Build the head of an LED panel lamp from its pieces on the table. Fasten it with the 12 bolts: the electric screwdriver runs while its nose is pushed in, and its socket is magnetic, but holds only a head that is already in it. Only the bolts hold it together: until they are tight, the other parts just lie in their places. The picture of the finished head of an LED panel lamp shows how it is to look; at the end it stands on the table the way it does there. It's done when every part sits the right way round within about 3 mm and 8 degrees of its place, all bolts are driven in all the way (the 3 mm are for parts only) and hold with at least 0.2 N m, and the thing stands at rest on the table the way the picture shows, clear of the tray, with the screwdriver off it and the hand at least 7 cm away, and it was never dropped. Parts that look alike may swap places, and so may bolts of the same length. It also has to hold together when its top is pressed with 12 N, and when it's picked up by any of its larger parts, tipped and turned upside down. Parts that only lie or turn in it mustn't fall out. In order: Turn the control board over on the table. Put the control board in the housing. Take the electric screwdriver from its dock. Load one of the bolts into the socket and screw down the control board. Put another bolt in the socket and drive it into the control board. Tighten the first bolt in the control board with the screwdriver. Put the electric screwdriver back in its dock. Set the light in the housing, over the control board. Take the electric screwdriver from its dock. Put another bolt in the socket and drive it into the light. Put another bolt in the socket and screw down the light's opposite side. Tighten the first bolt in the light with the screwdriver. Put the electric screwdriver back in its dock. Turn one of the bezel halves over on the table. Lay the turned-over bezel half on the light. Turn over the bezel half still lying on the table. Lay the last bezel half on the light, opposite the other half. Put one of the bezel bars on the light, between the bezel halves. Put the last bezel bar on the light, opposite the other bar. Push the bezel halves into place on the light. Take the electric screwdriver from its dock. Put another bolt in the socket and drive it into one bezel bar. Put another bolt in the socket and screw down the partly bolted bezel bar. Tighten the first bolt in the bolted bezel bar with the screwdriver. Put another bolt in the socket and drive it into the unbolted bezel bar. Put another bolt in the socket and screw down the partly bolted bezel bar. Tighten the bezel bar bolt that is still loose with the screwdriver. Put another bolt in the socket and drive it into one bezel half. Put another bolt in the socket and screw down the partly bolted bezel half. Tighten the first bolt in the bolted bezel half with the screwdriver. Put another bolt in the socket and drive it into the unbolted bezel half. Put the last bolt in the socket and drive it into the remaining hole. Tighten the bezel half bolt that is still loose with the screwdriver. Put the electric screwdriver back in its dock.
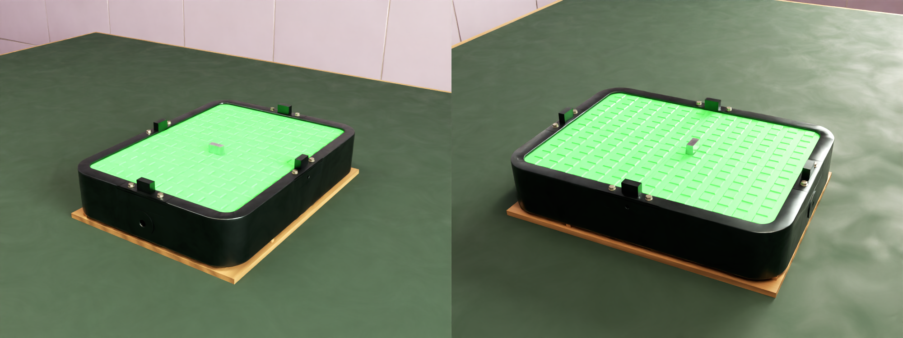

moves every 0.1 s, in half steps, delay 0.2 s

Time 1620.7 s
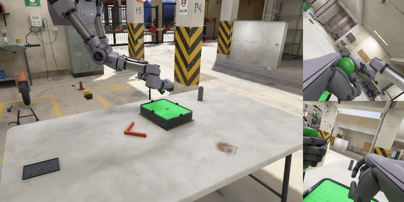C522 R515616586507583555571457555001t515535608i522558609m505544574r489540566l473538560e424552553 L485599595469498405405502531000t515478623i519471615m505457576r489461575l473464573e406564661

hold
hold
hold
hold
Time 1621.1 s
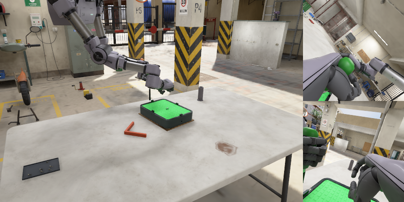C522 R515616586507583555571457555001t515535608i522558609m505544574r489540566l473538560e424552553 L485599595469498405405502531000t515478623i519472614m505457576r489461575l473464573e406564660

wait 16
Li499515486
hold
Li499516486
hold
hold
hold
Li499515486
hold
hold
Li499516486
hold
hold
Li499515487
hold
hold
hold
R500502500 L500502500
R500510500e500510500 L500510500e500510500
R500518500e500520500 L500516500e500520500
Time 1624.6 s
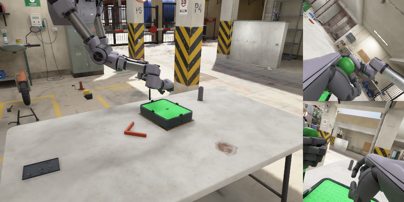C522 R515617586507583555571457555001t515535608i522558609m505544574r489540566l473538560e424552553 L485599595469498405405502531000t515478623i519471615m505457576r489461575l473464573e406564660

R500516500 L500514500
hold
hold
hold
